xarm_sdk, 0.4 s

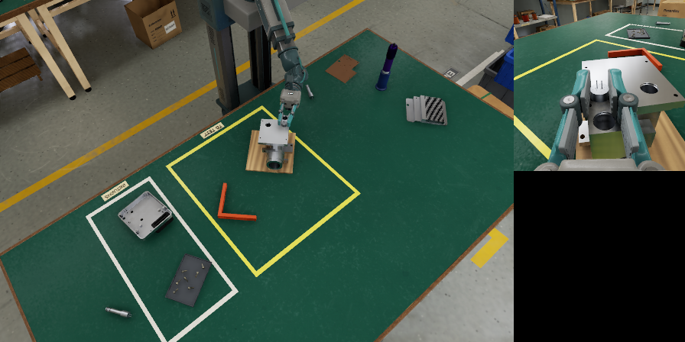R 609 -326 131, 61 -79 -2, -79 -61 0, 18. Base. Camera 1279 -927 1185, -45 31 -84, 62 78 -5
arm.set_servo_cartesian([608.6, -326.4, 131.0, -171.0, -89.0, -61.4])
arm.set_gripper_position(163)
base.move(0.0, 0.0, 0.0)

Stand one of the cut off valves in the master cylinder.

arm.set_servo_cartesian([607.9, -327.0, 128.2, -170.8, -89.0, -61.9])
arm.set_gripper_position(0)
